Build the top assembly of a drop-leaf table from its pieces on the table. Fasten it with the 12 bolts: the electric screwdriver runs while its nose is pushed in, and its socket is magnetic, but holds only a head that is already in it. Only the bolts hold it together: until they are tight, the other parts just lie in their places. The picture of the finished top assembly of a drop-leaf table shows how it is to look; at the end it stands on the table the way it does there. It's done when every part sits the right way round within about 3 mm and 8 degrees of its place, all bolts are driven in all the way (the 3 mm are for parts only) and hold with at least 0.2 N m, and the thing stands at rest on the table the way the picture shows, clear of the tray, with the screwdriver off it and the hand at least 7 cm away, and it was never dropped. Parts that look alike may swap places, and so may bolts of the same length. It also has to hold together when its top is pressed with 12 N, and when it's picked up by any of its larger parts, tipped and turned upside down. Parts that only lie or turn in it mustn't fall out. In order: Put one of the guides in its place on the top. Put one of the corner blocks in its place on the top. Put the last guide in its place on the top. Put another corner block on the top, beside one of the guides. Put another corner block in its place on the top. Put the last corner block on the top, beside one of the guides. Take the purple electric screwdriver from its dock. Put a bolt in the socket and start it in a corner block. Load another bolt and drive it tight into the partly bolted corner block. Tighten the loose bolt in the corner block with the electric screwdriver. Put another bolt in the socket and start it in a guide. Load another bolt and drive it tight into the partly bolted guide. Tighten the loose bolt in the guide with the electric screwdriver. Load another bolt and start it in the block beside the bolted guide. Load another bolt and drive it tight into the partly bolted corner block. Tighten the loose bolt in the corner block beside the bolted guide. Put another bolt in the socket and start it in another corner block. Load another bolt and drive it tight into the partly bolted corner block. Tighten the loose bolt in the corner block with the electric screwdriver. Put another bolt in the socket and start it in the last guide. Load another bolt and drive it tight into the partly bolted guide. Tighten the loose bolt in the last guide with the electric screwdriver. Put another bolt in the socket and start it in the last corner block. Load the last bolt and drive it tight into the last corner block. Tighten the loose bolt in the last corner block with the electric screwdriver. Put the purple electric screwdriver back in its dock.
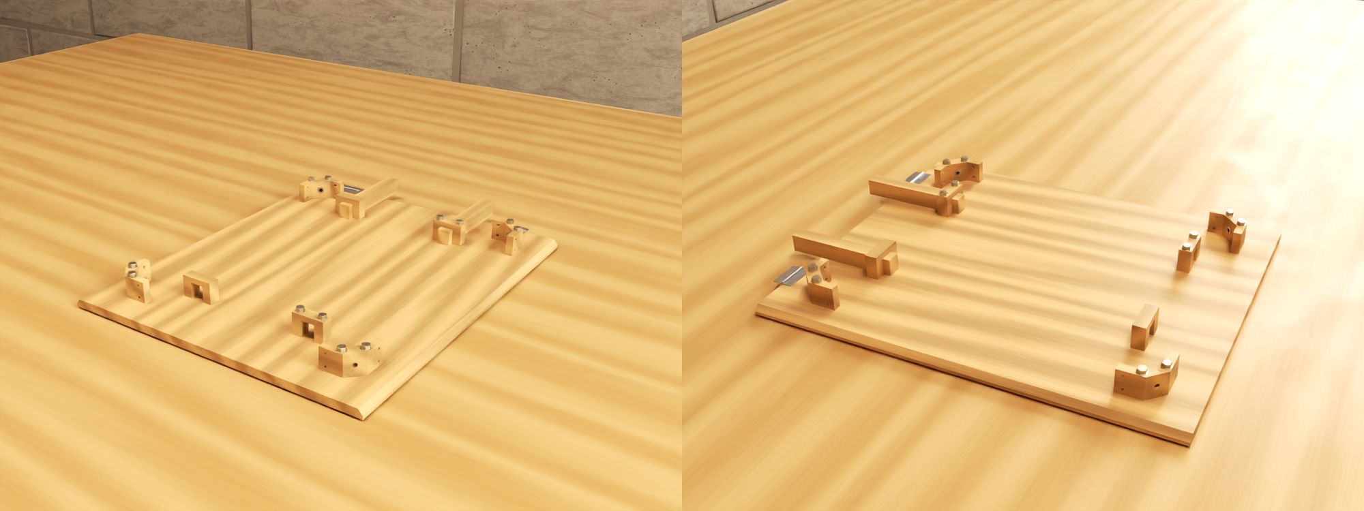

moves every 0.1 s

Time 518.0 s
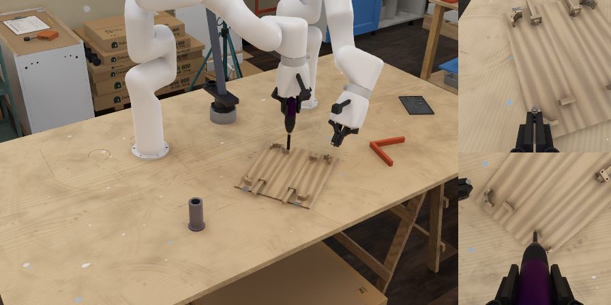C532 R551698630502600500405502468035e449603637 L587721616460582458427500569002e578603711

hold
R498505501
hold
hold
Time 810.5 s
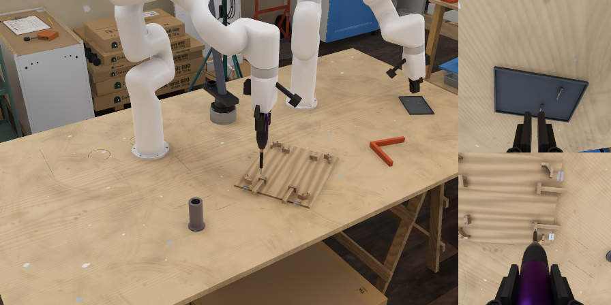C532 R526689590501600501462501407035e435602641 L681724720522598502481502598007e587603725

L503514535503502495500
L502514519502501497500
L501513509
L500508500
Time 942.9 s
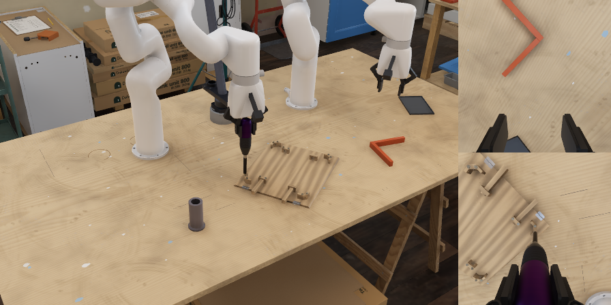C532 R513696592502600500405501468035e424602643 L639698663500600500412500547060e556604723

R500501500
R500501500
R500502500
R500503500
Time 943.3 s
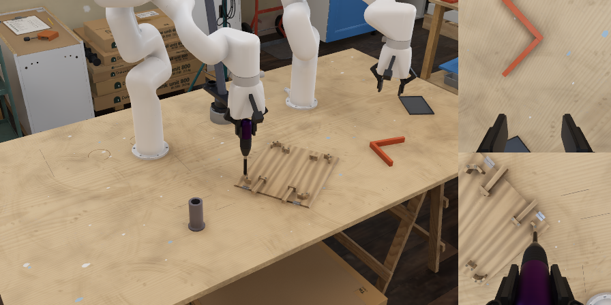C532 R513697592502600500405501468035e424602643 L639698663500600500412500547060e556604723

R500504501
R499505501
R498505501
R498504501
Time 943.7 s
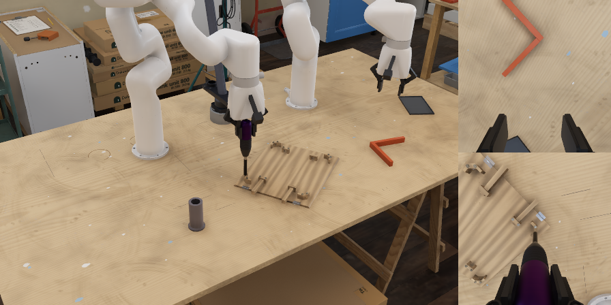C532 R513697592502600500405502468035e424602643 L639698663500600500412500547060e556604723

R499505501
hold
R499505501
hold
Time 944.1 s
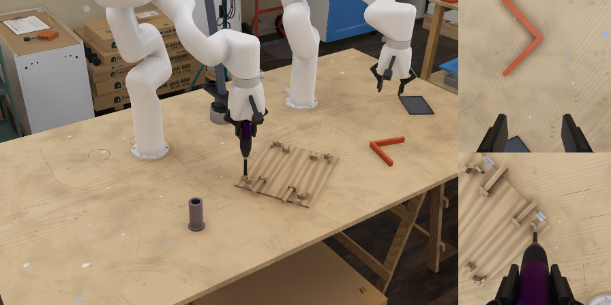C532 R514698592502600499405501468035e425602643 L639698663500600500412500547060e556604723

R499505501
hold
R499505501
hold
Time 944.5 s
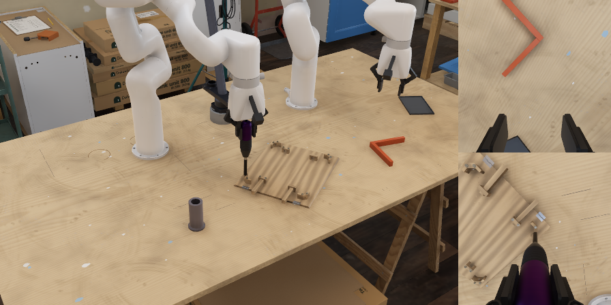C532 R514698592502600499405501468035e425602643 L639698663500600500412500547060e556604723

R499505501
hold
hold
hold
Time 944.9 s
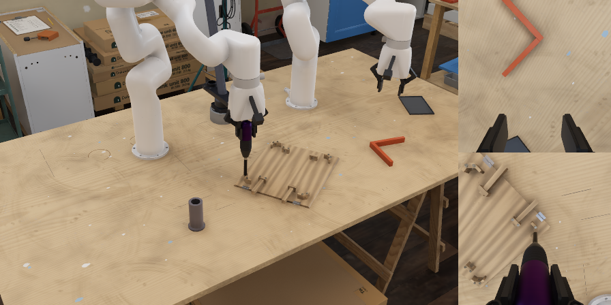C532 R514698592501600499405501468035e425602643 L639698663500600500412500547060e556604723

hold
hold
R498505501
hold
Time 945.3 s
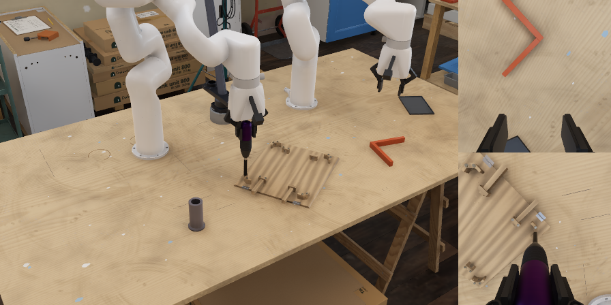C532 R514698592502600499405501468035e425602643 L639698663500600500412500547060e556604723

hold
hold
hold
hold
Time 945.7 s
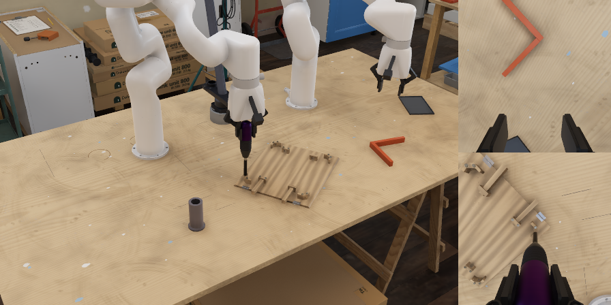C532 R513698592502600499405502468035e425602643 L639698663500600500412500547060e556604723

hold
hold
hold
R499505500
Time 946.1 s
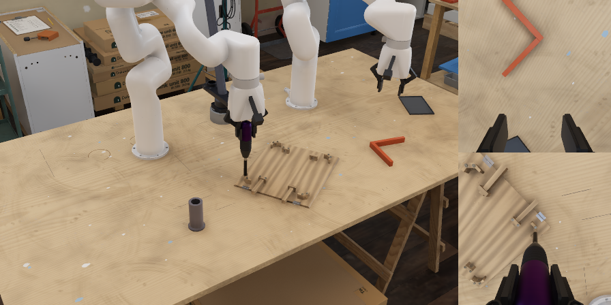C532 R513698592502600499405502468035e425602643 L639698663500600500412500547060e556604723

hold
hold
hold
hold
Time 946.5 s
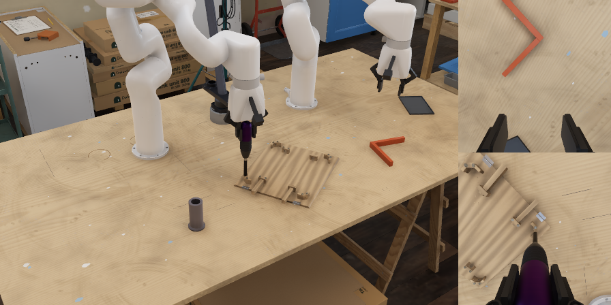C532 R514699592502600500405501468035e425602643 L639698663500600500412500547060e556604723

R498505501
hold
hold
R499504501
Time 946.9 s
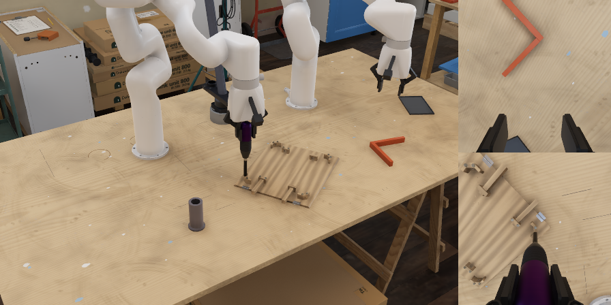C532 R513699592502600499405502468035e425602643 L639698663500600500412500547060e556604723

hold
hold
hold
hold
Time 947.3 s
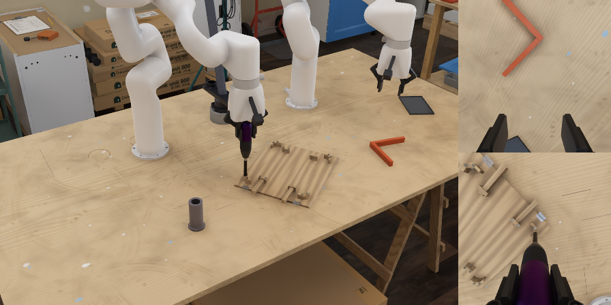C532 R513699592502600499405501468035e425602643 L639698663500600500412500547060e556604723

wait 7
R499503501
R499501501
R499500501
R500500500
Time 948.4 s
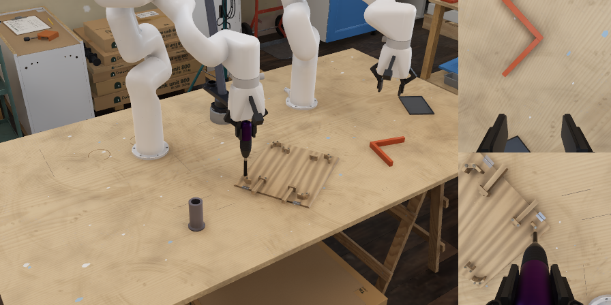C532 R513698592502600499405501468035e425602643 L639698663500600500412500547060e556604723

hold
hold
hold
hold
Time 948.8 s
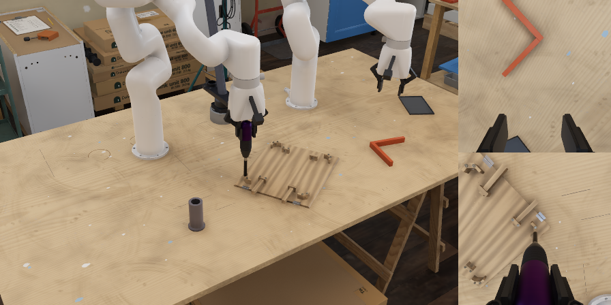C532 R514698592502600500405501468035e425602643 L639698663500600500412500547060e556604723

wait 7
R499501500
R496501498502500498500
R492501494504500494500
R486502491507500490500
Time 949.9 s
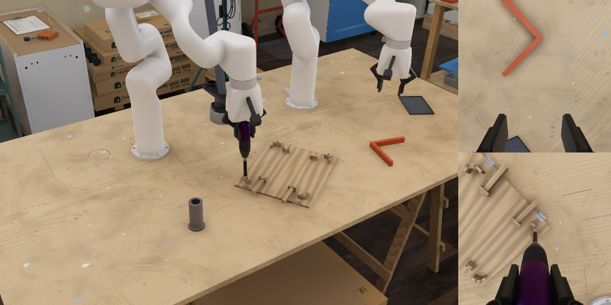C532 R512698591506600502405506468035e423603643 L639698663500600500412500547060e556604723

R483502489508500488500
R480504488508500486500
R480505487509500487500
R482506488508501488500
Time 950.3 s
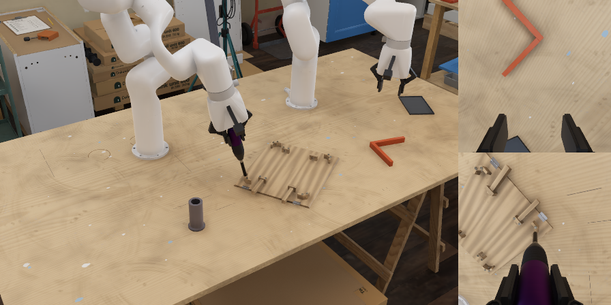C532 R504699586526596514409529470035e414604645 L639698663500600500412500547060e556604723

R486505491506500491500
R491504495503500494500
R494502496502500497500
hold
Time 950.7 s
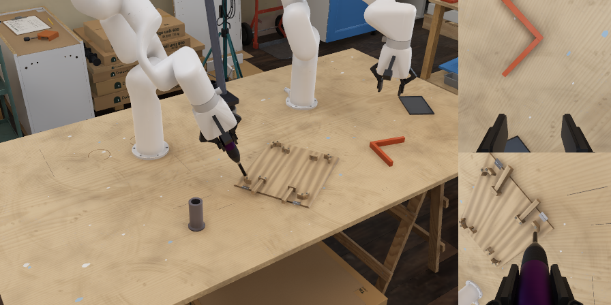C532 R500701584537591521413542473035e412605644 L639698663500600500412500547060e556604723

R499498499
R500496499e497501498
R500495499
R500495499
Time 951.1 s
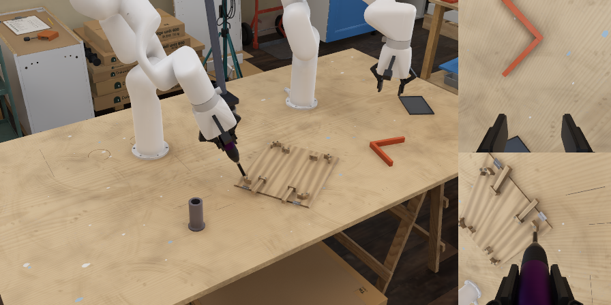C532 R499700584536591521413540472035e411605644 L639698663500600500412500547060e556604723

hold
hold
hold
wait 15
R500494500
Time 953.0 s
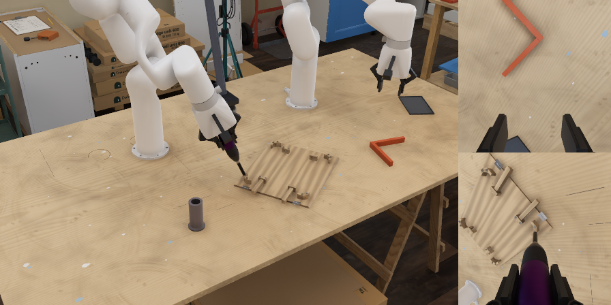C532 R499700584536591521413541473035e410605644 L639698663500600500412500547060e556604723

R500488498
R496480489499500502500
R491477479498500505500
R486475468496500507500
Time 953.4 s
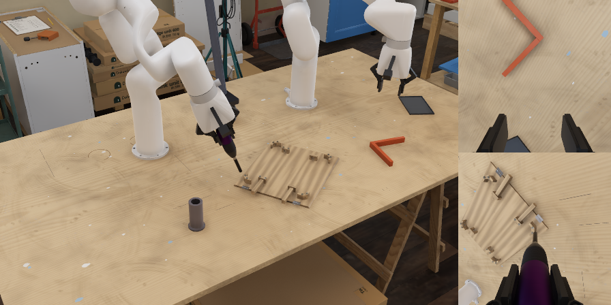C532 R497692578532593519411536472035e410605645 L639698663500600500412500547060e556604723

R482474460494500509500
R479474455493500510500
R478475456494500510500
R478475456494500510500
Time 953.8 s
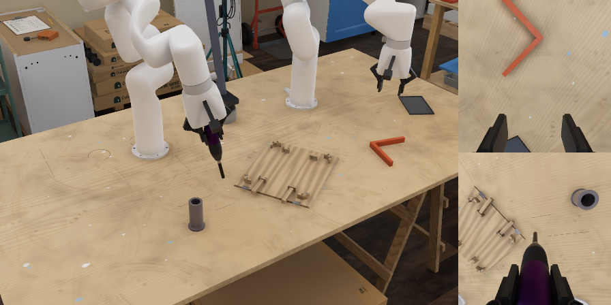C532 R488682561519598510407521469035e417604643 L639698663500600500412500547060e556604723

R478474456493501511500
R479476457493500511500
R481478460494500510500
R485490468496500507500
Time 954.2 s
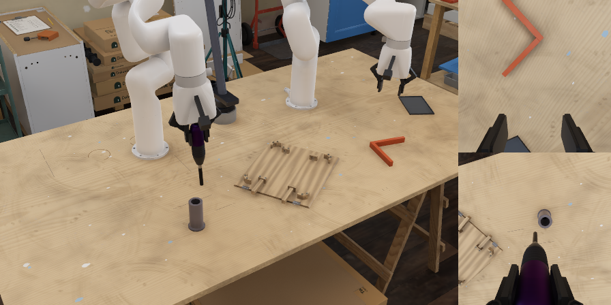C532 R479673544505600502405505468035e425602638 L639698663500600500412500547060e556604723

R490503478497500505500
R494513489498500503500
R498513496
R500509500
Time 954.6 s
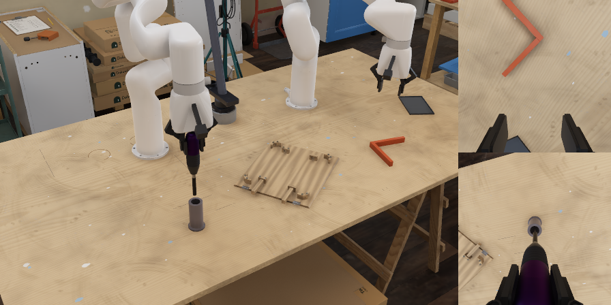C532 R477678540501600500405501468035e429602635 L639698663500600500412500547060e556604723

R500504501
hold
R500499500
hold
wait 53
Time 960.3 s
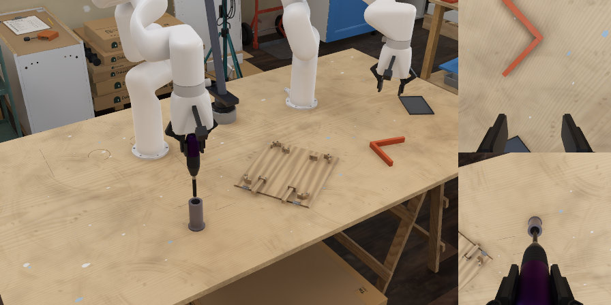C532 R477678540501600499405501468035e429602635 L639698663500600500412500547060e556604723

R500503500
R500509499
R500518499
R500523500
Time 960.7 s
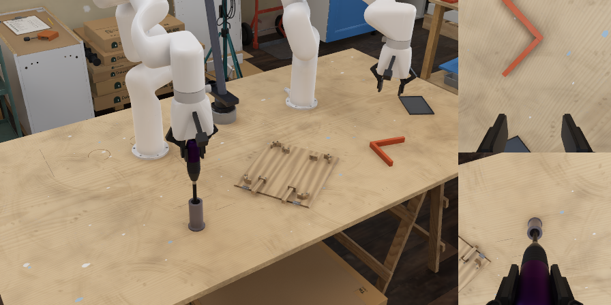C532 R478683540501600500405501468035e430602634 L639698663500600500412500547060e556604723

R501525500
R500524500500500500500
R500524500
R500523500
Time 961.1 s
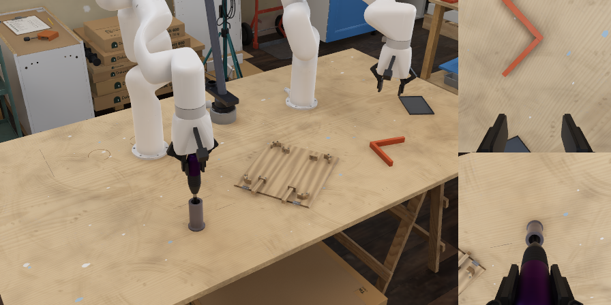C532 R478694539501600500405501468035e432602632 L639698663500600500412500547060e556604723

R501522501
R500517500
R500511500
R500506501
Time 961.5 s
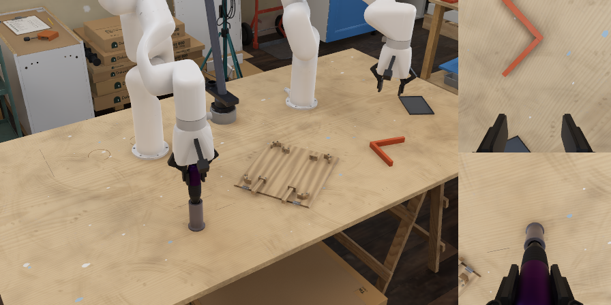C532 R478701540501600500405501468035e435602631 L639698663500600500412500547060e556604723

R501503500
R501502500
R500503500
R500501500
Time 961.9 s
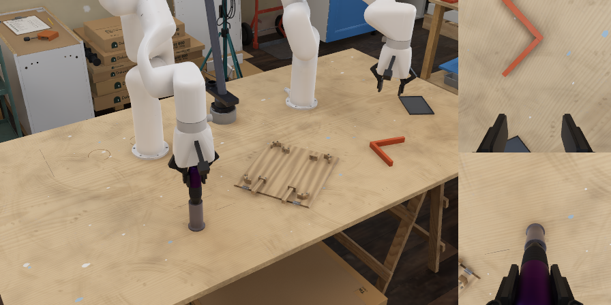C532 R478702540501600500405501468035e436602630 L639698663500600500412500547060e556604723

hold
hold
hold
R500499500
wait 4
R500500500500500500525
hold
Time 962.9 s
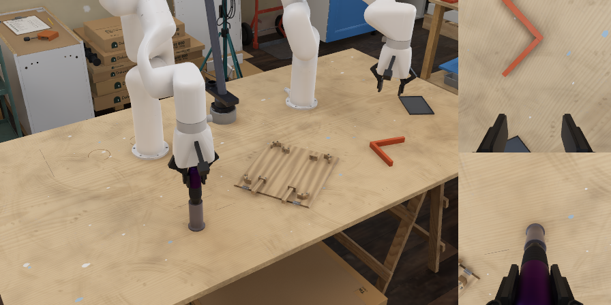C532 R478703540501600500405501468035e436602630 L639698663500600500412500547060e556604723

hold
hold
hold
hold
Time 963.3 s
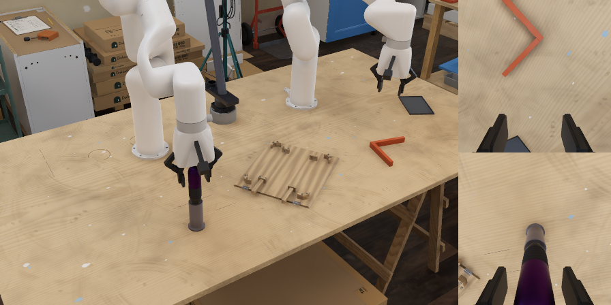C532 R478702540501600500405501468060e436602630 L639698663500600500412500547060e556604723

R500499500
R500494500
R500485499
R500473499
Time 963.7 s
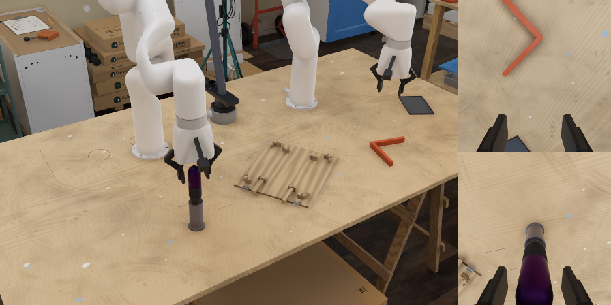C532 R478698540501600500405501468060e435602631 L639698663500600500412500547060e556604723

R500465499
R500461500
R499462500
R499472500
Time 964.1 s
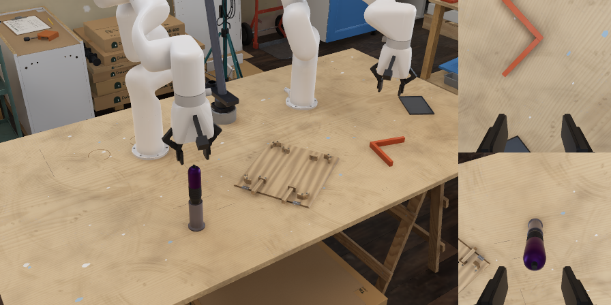C532 R478683540502600499405501468060e430602634 L639698663500600500412500547060e556604723

R500484500
R501494501
hold
R500500500
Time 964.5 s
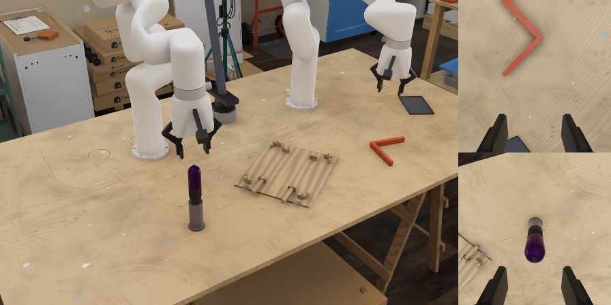C532 R478680540501600500405501468060e430602635 L639698663500600500412500547060e556604723

hold
hold
hold
hold
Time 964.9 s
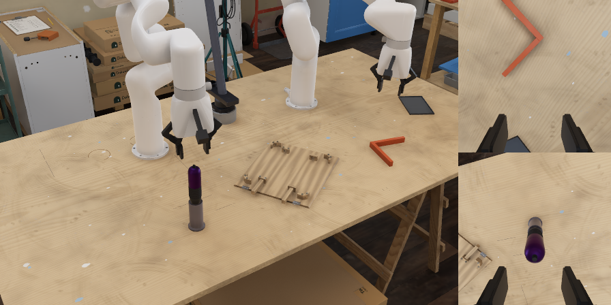C532 R478680540501600500405501468060e430602635 L639698663500600500412500547060e556604723

hold
hold
hold
hold
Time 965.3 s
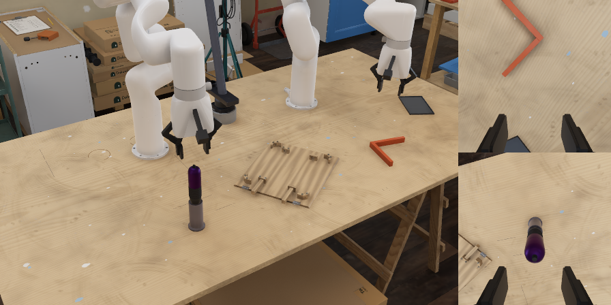C532 R478680540501600500405501468060e430602635 L639698663500600500412500547060e556604723

done
